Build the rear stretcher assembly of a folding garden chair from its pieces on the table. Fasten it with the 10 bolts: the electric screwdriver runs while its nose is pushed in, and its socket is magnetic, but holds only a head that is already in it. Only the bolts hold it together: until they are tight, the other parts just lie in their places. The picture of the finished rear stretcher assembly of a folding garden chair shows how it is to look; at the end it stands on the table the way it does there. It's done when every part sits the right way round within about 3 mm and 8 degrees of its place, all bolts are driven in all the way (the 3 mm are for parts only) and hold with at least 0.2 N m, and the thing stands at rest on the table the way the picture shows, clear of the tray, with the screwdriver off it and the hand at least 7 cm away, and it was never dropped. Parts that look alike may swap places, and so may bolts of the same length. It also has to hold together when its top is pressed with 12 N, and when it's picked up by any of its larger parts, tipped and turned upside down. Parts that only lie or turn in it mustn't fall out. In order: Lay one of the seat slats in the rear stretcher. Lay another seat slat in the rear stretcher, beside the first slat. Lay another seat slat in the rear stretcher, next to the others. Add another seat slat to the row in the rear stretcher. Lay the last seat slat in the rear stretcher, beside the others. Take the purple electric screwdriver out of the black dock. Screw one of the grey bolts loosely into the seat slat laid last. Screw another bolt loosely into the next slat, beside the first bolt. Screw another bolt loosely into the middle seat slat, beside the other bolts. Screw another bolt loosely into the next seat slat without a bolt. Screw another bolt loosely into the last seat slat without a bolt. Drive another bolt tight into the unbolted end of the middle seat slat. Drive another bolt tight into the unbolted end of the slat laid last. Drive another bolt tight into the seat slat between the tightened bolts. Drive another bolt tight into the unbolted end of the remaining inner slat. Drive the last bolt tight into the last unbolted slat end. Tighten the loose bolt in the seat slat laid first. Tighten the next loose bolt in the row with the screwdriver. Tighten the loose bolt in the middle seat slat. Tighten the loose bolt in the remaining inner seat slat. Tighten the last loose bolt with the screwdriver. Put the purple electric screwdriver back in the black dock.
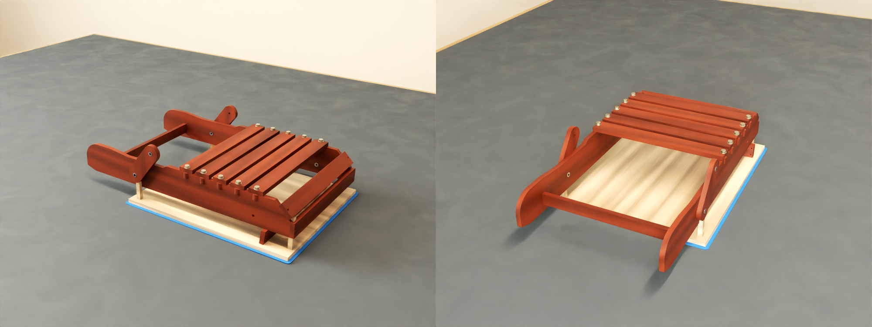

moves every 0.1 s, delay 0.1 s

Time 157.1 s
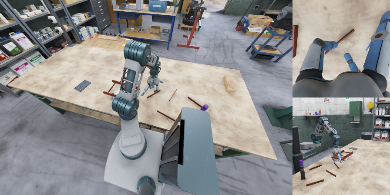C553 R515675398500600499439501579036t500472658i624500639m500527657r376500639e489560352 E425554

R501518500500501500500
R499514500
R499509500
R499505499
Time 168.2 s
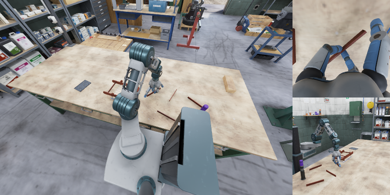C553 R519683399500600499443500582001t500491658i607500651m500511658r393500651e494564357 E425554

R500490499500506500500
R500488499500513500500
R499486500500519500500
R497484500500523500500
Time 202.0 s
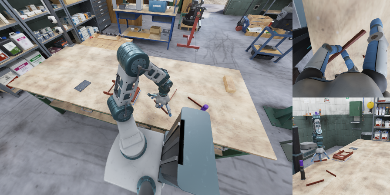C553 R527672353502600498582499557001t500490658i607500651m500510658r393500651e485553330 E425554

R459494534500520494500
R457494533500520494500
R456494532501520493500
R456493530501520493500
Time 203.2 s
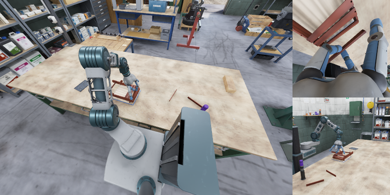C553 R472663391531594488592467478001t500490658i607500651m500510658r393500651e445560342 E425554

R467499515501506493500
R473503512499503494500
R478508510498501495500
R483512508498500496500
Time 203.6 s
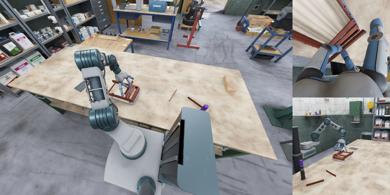C553 R458663397539591486585458469001t500490658i607500651m500510658r393500651e435567349 E425554

R488514505499499497500
R495517503
R498516501500500499500
R500513500
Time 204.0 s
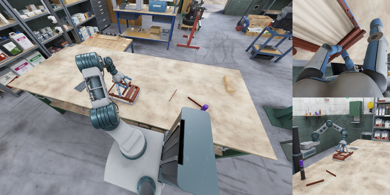C553 R453669400544589484583454470001t500490658i607500651m500510658r393500651e430573354 E425554

R500508500
hold
hold
R500500500
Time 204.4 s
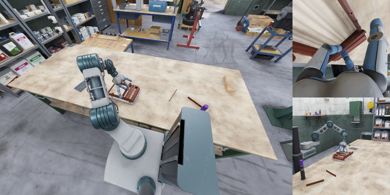C553 R453672400544588484583453470001t500490658i607500651m500510658r393500651e429575355 E425554

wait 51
R501502500500500499500
R502504499500500498500
R502505499
hold
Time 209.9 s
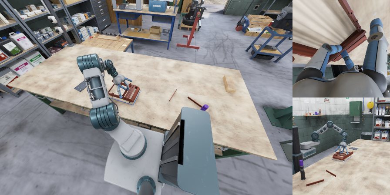C553 R453673400545588484582452470001t500490658i607500651m500510658r393500651e429576355 E425554

R501502500
hold
R500501499
hold
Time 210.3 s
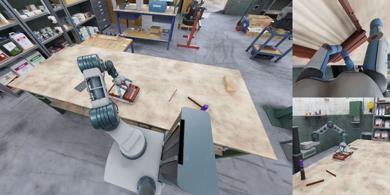C553 R454674400545588484582452470001t500490658i607500651m500510658r393500651e429577356 E425554

R500500500
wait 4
Rt500505498m500491496
Rt500502499m500496498
Rt500499500m500501500
R500501500t500497500m500503500
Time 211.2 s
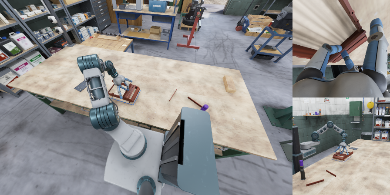C553 R454675400545588484582452470001t500490658i607500651m500510658r393500651e429577355 E425554

Rt500495500m500505500
hold
Ri504500497r496500497
Rt500500499i510500493m500501499r489500493
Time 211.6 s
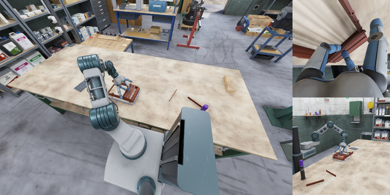C553 R454675400545588484582452470009t500486658i607500651m500514659r393500651e429577356 E425554

Rt500500499i513500491r488500491
Rt500496499i512500491m500504499r489500491
R500501500t500498500i508500493m500502500r492500493
Rt500492500i505500495m500508500
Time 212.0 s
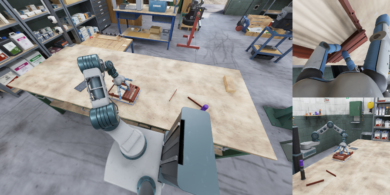C553 R454675400545588484582452470012t500484657i618500643m500516658r382500643e429577356 E425554

R500502500t500498500i503500497m500503500r496500497
Rt500491500m500510500
R500502500m500507500
hold
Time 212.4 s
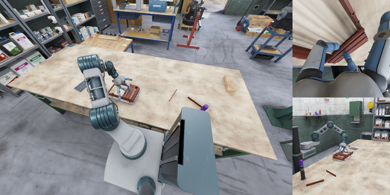C553 R454675400545588484582452470024t500479657i623500638m500522658r376500638e429577356 E425554

R500501500
R500500500
R499498500
R498496500
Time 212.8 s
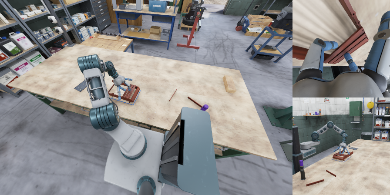C553 R454676400545588484582452470035t500473658i624500638m500527658r376500638e429577356 E425554

R497495500
R498496500
hold
hold
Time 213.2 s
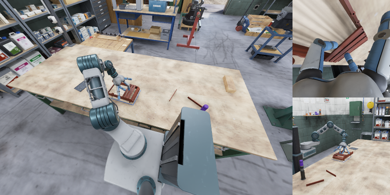C553 R453674400545588484582452470035t500473658i624500638m500527658r376500638e429577355 E425554

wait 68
R500498500500500501500
R500496500501500503500
R500494500502500505500
R499491500502500507500
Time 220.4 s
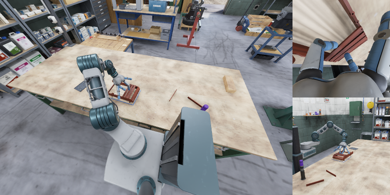C553 R453673400544589484583454470035t500473658i624500638m500527658r376500638e429576354 E425554

R499488501503500510500
R500486500504500513500
R500485500504500512500
R502486500503501508500
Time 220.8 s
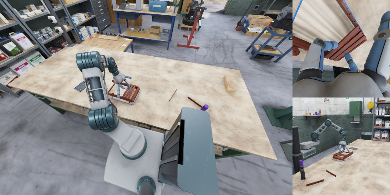C553 R452669400531594489589467468035t500473658i624500638m500527658r376500638e435568349 E425554

R508490500501501505500
R516493499501501504500
R524496499501501504500
R530497499502502505500
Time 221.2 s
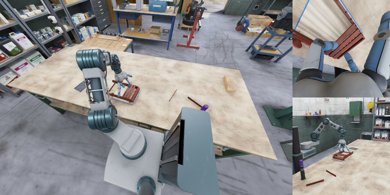C553 R455664400522597492591476466035t500473658i624500638m500527658r376500638e440564345 E425554

R536498500502502505500
R541499499502502505500
R545501499502503506500
R548502499502503506500
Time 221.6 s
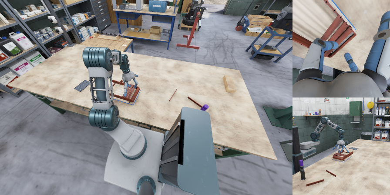C553 R470664400516599494591483463035t500473658i624500638m500527658r376500638e450561344 E425554

R552501499502503506500
R554500498502503505500
R554500499502503505500
R553501499502503505500
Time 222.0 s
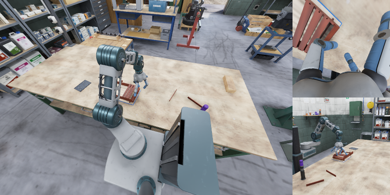C553 R491664399507600497591492459035t500473658i624500638m500527658r376500638e464560345 E425554

R553501499502503504500
R553501499501503503500
R552500499501504502500
R552501500
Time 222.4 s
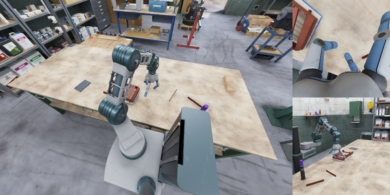C553 R514665398501600499589499455035t500473658i624500638m500527658r376500638e480562348 E425554

R552501500501503500500
R551501500500503500500
R550501500500503500500
R549500499500503500500
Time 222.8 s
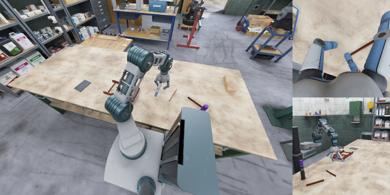C553 R536665398499600499587500451035t500473658i624500638m500527658r376500638e494566351 E425554

R546501498
R541504499501502499500
R534509500
R528514500500501499500
